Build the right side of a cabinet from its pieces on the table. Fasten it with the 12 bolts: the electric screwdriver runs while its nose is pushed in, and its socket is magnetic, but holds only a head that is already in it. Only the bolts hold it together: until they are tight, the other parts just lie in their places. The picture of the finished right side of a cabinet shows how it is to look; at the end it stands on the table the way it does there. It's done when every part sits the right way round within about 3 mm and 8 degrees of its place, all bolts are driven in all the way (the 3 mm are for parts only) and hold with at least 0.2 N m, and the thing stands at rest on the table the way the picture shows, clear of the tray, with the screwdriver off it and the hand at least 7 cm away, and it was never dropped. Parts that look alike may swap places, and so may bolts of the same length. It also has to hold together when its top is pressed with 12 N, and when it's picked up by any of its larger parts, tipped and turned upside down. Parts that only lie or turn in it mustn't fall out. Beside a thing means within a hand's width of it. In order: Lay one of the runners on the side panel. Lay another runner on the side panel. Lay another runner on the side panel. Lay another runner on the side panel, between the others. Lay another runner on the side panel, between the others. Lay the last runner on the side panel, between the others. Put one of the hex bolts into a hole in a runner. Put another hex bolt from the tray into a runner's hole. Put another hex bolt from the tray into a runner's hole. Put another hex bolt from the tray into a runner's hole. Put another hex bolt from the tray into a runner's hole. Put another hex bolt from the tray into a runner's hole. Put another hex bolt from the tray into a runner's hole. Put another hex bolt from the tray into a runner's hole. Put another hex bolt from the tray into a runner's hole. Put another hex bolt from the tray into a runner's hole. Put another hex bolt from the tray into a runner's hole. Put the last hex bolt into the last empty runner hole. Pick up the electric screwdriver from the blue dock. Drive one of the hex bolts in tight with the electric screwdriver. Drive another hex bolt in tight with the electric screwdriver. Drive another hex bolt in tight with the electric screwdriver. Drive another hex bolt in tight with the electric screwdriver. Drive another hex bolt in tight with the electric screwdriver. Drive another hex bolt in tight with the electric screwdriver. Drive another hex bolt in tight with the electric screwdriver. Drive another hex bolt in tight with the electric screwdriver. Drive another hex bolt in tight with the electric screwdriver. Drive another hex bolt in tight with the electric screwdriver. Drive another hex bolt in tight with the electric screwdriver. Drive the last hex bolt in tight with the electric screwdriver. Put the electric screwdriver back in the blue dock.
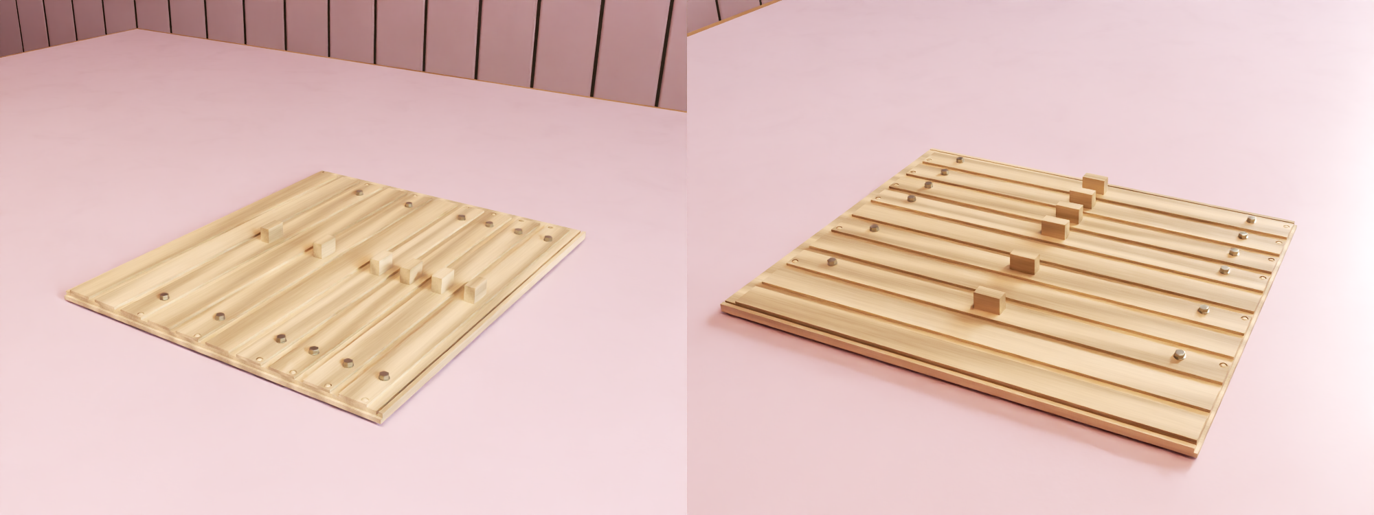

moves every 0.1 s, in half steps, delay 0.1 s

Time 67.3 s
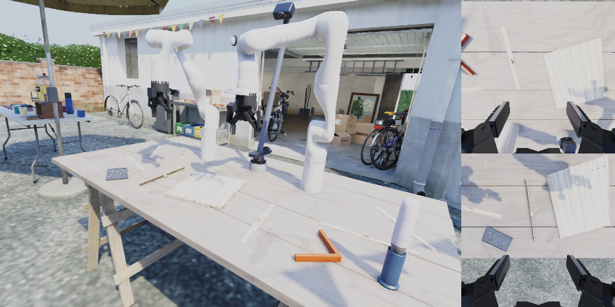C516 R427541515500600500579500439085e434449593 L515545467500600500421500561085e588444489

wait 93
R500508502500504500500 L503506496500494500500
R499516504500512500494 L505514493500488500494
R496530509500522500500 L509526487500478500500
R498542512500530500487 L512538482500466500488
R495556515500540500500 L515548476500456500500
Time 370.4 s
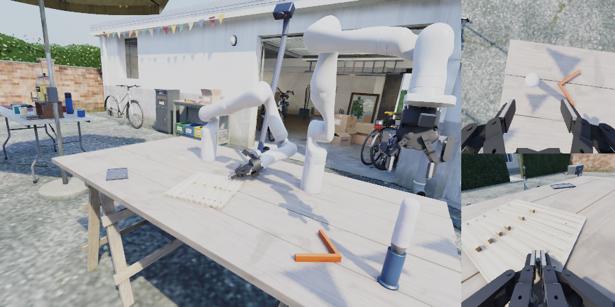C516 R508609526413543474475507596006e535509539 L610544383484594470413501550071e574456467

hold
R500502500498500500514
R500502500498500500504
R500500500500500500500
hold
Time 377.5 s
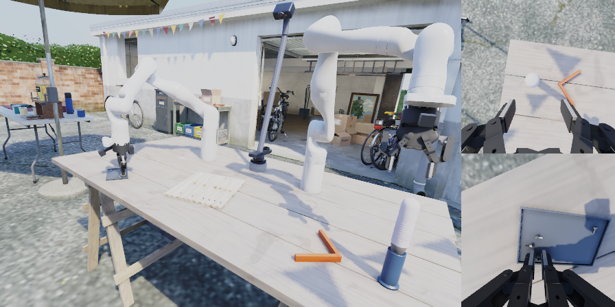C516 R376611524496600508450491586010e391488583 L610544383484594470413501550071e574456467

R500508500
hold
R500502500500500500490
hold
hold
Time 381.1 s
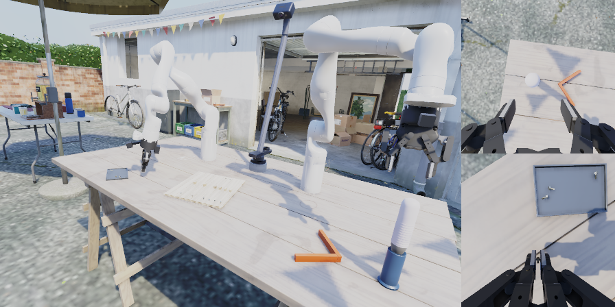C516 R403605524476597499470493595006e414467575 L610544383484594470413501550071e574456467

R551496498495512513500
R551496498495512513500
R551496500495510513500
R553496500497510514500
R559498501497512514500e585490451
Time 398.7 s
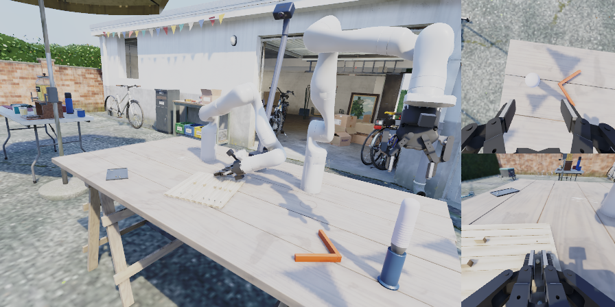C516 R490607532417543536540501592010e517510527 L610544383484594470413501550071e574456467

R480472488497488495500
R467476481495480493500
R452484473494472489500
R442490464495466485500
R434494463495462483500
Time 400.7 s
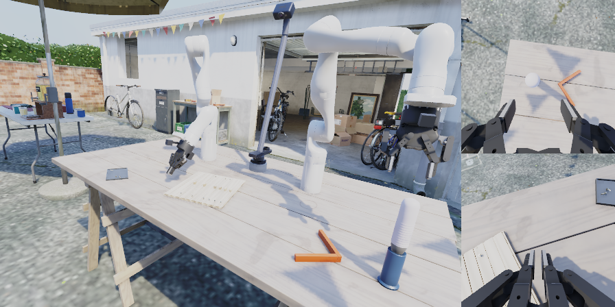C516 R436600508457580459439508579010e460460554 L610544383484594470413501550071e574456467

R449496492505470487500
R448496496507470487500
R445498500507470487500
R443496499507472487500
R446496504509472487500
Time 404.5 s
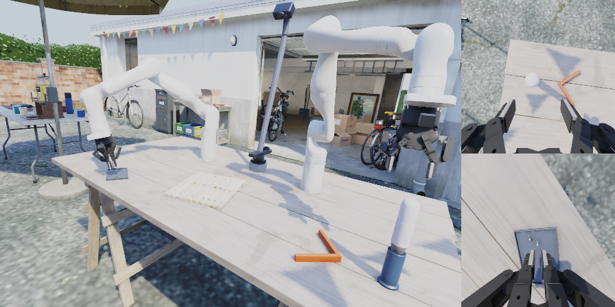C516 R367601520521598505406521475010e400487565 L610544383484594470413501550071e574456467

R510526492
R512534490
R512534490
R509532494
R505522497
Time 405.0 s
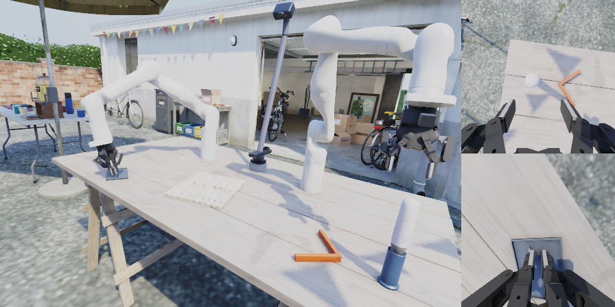C516 R370609518521598505406522475010e400490563 L610544383484594470413501550071e574456467

R502516500
R500508500
R502506500
hold
hold
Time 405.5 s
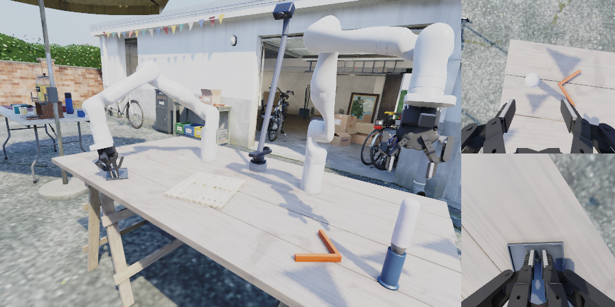C516 R370612517521598505406521475010e400491562 L610544383484594470413501550071e574456467

R502502500500498498490
hold
R500502500500500500500
hold
hold
hold
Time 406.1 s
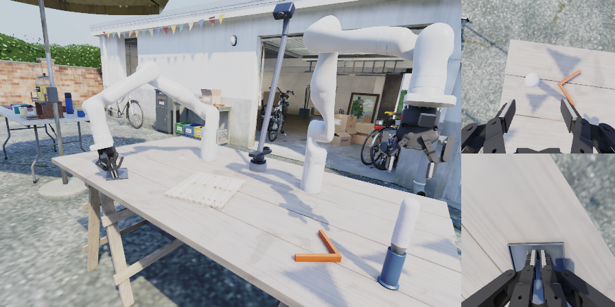C516 R371612517521598505406522474006e399491562 L610544383484594470413501550071e574456467

hold
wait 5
R500498500
R500494500
R502484500498500500500
R506476501496498499500
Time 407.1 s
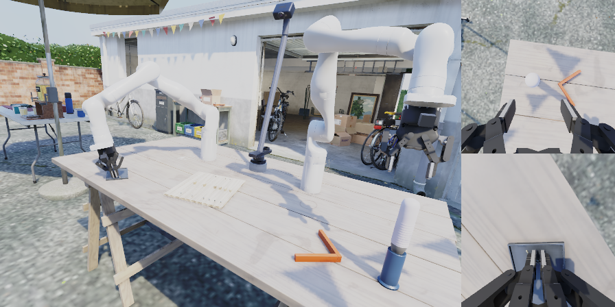C516 R371612517521598505406522474006e400491562 L610544383484594470413501550071e574456467

R521474506490494500500
R543476510484490499500
R564480516478486498500
R578486519472482495500
R589492525469482494500e509446579
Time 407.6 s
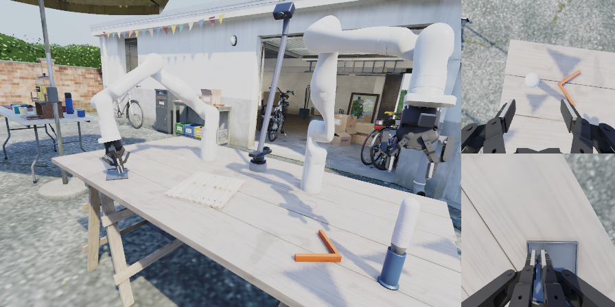C516 R379606519522597496408519465006e402480571 L610544383484594470413500550071e574456467

R595492526467482492500
R601492525467480490500
R603492528466480487500
R603492526466482487500
R603492526466482485500
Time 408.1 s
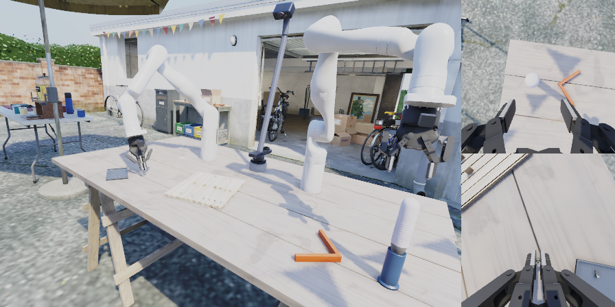C516 R404604527532591474418513445006e402470593 L610544383484594470413500550071e574456467

R605492526468480484500
R601492525469482482500
R601492525469482480500
R601492527470482478500
R601492525470482478500
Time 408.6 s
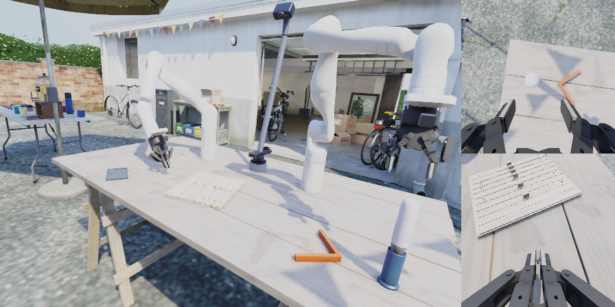C516 R431602534550575458430507429006e390479617 L610544383484594470413500550071e574456467

R601492523472484476500
R596496522476484477500
R589500523478486477500
R574506520483488481500
R556512517488490486500
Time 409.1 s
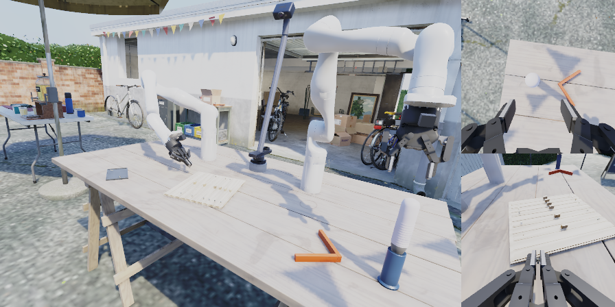C516 R457600541570552451442501418006e377505634 L610544383484594470413500550071e574456467

R533516510494494491500
R515518505
R504514501
hold
hold
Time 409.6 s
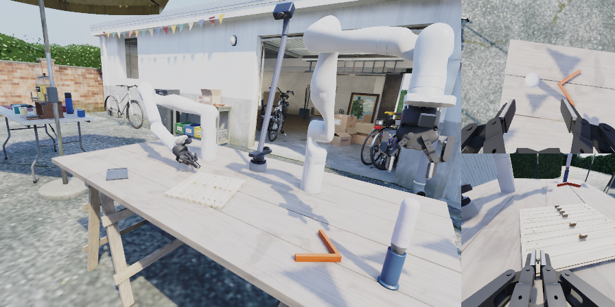C516 R465604544576543452446501416006e372520636 L610544383484594470413501550071e574456467

hold
hold
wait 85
R502500500
R507500497
R516500491
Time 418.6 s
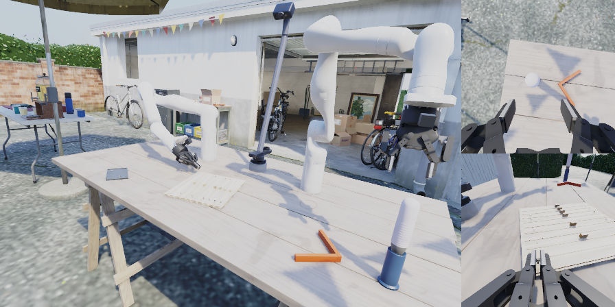C516 R465604544576544452446501416006e372520635 L610544383484594470413501550071e574456467

R528500483
R537502478
R539504477
R537506477
R526510483
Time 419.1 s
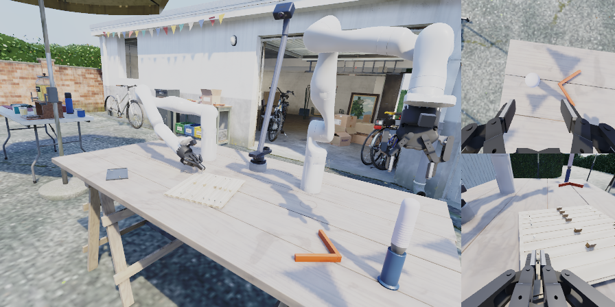C516 R473604540576543452446501416006e370525628 L610544383484594470413501550071e574456467

R516512491
R505512497
R500510500
R500506500
R502504498
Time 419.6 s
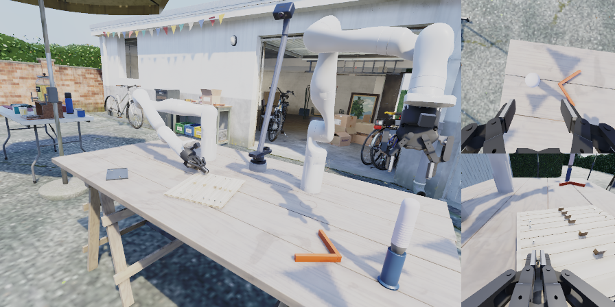C516 R477607537576543452446501416006e369531623 L610544383484594470413501550071e574456467

hold
R502500498
R502500500
hold
hold
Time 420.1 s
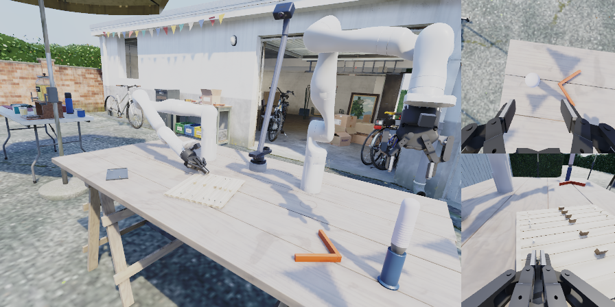C516 R477608537576544452446501416006e369531623 L610544383484594470413501550071e574456467

R500500502
hold
hold
R498500500
R498500498
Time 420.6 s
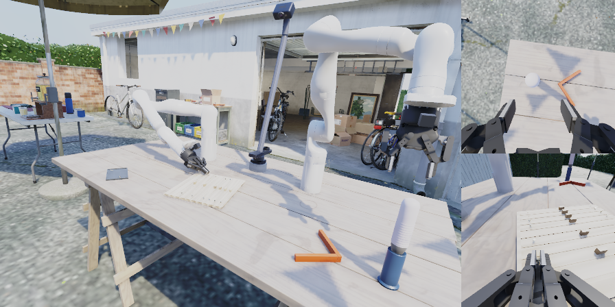C516 R477608537576544452446501416006e369531623 L610544383484594470413501550071e574456467

R500500498
R502500498
hold
hold
hold
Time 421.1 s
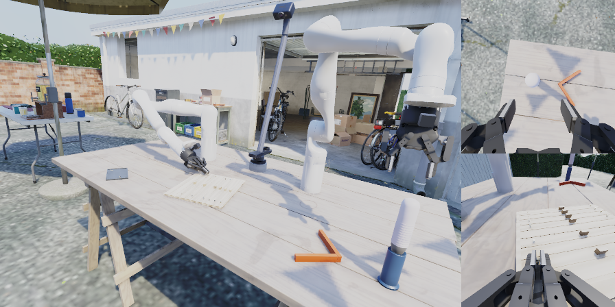C516 R477608537576544452446501416006e369531623 L610544383484594470413501550071e574456467

hold
hold
hold
hold
hold
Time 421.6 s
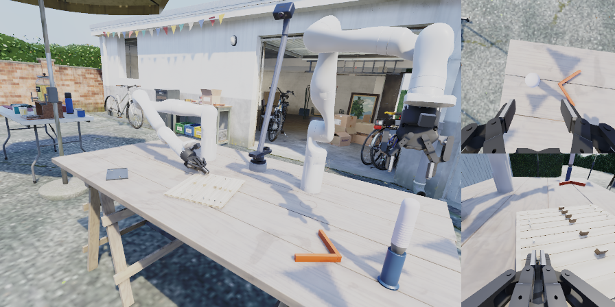C516 R477608537576544452446501416006e369531623 L610544383484594470413501550071e574456467

R500502502
hold
R498502500
R498502498
R500502498
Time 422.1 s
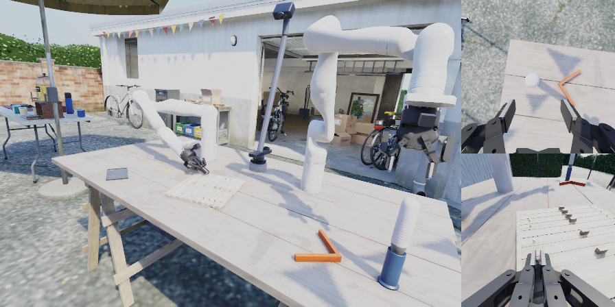C516 R477608537576543452446501416006e368532623 L610544383484594470413501550071e574456467

R502502500
hold
hold
hold
hold
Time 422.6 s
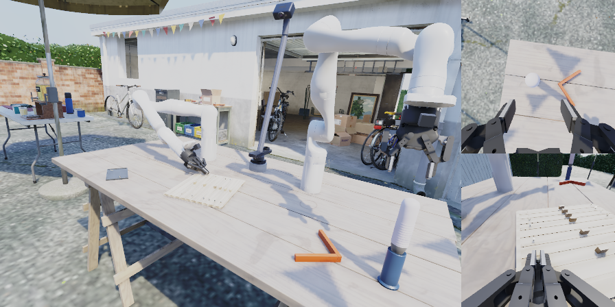C516 R477608537576544452446501416006e368532623 L610544383484594470413501550071e574456467

hold
hold
hold
hold
hold
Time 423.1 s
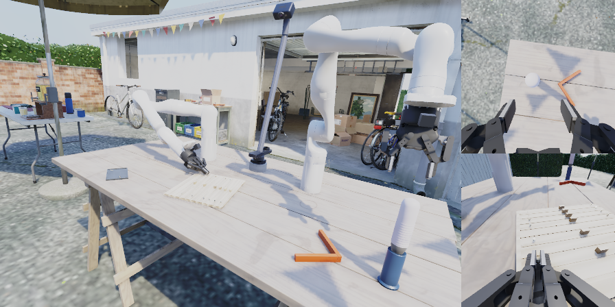C516 R477608537576544452446501416006e368532623 L610544383484594470413501550071e574456467

hold
hold
hold
R500502500500500500514
R500502500500500500508
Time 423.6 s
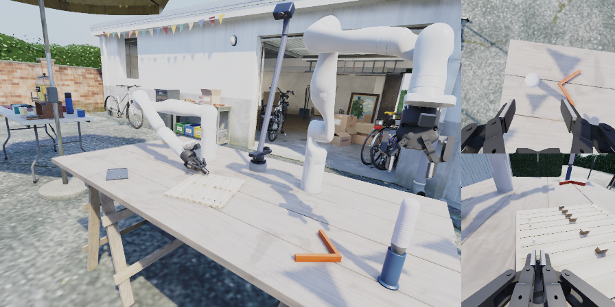C516 R477608537576544452446501416006e368532623 L610544383484594470413501550071e574456467

hold
hold
hold
hold
hold
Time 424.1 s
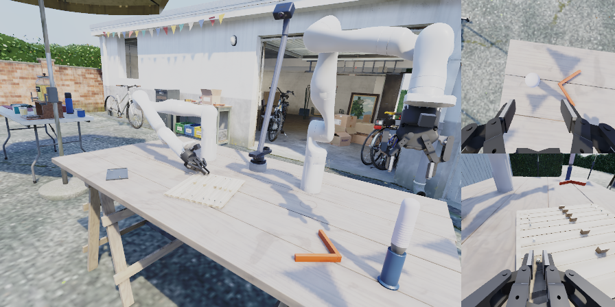C516 R477609537576544452446501416014e368532623 L610544383484594470413501550071e574456467

R500496498
R500490498
R500480500
R494474501
R478472500e510456514
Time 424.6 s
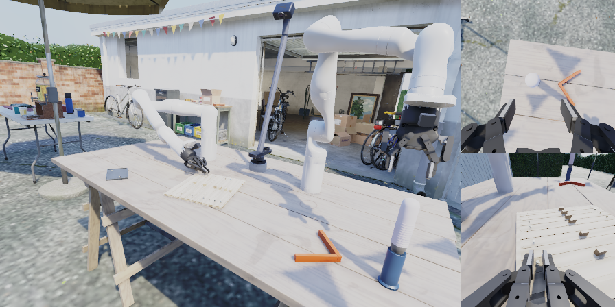C516 R477607537576544452446501416014e369530623 L610544383484594470413501550071e574456467

R458476496500504500500
R434484494500506500500
R418492494500506500500e516454536
R403498494502508502500
R398500493502508502500
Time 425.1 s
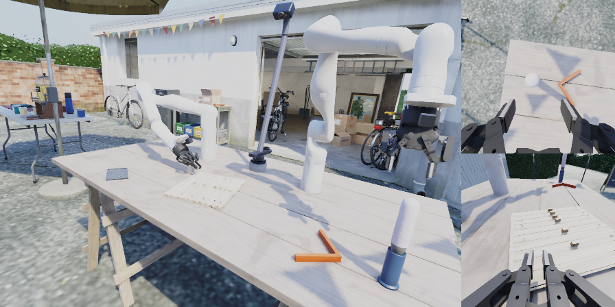C516 R464601536574544449443501418014e372518630 L610544383484594470413501550071e574456467

R394502490502510502500
R394502490502510502500
R398502493502508500500
R398502493502508500500
R396504492500508502500
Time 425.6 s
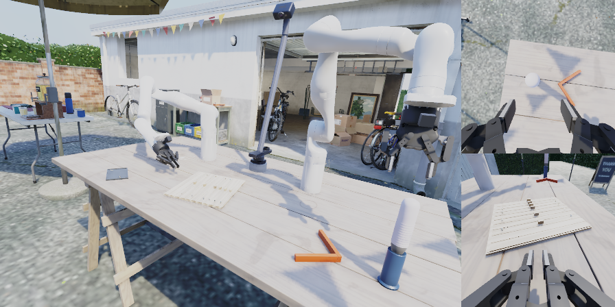C516 R437601533569547444436501423014e375511636 L610544383484594470413501550071e574456467

R396504492502510502500
R396502492502510500500
R396500490502508502500
R396504490502508502500
R396504490502510502500
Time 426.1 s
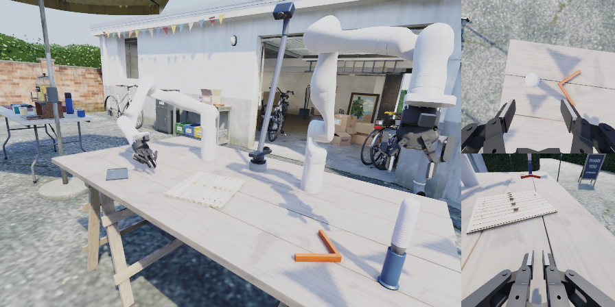C516 R409601531563549439430501428014e375511637 L610544383484594470413501550071e574456467

R396504492502510500500
R398502493502510500500
R402504491502508502500
R408508491502508502500
R428514494
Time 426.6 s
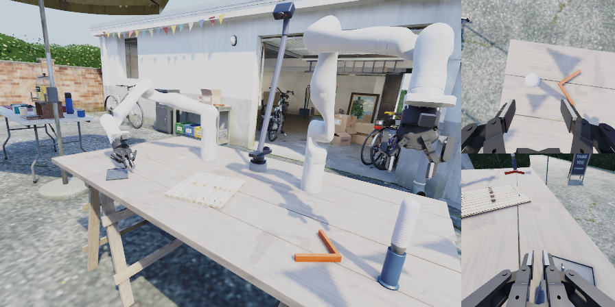C516 R381602528557551435424501435014e373516633 L610544383484594470413501550071e574456467

R447516498500504500500
R470514496500504500500
R486512497
hold
R500502500
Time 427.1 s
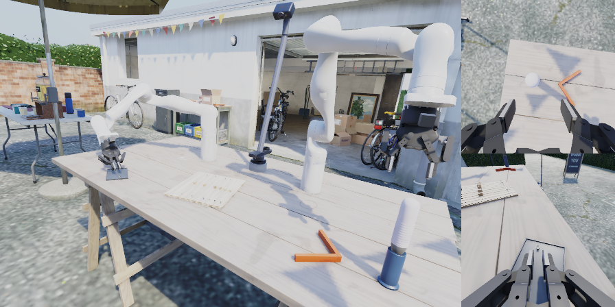C516 R369605527554551433422501437014e371522629 L610544383484594470413501550071e574456467

hold
hold
hold
hold
R500500500
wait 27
R500502498
R505504495
R510510488500498500500
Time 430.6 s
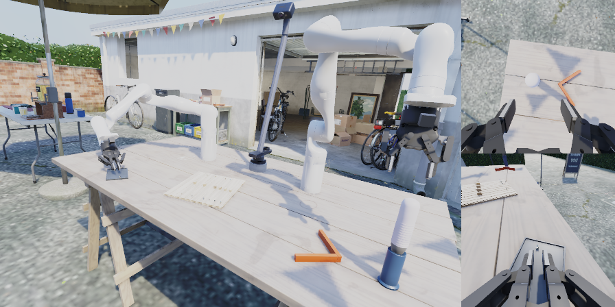C516 R369606527554551433422501437014e371522629 L610544383484594470413501550071e574456467

R518516481500494500500
R521518477
R519518477500496500500
R514514482
R510512488
